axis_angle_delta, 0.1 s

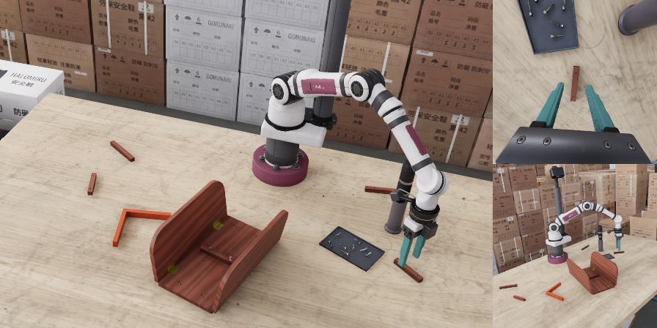R 315 403 48, 0 0 -100, -79 62 0, 44. Camera 1606 226 1195, -79 -16 -59, -25 97 7

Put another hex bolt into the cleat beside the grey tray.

position: -0.2 -0.4 0.0; rotation: 0.06 0.27 0.96 1.8; gripper: 1.3
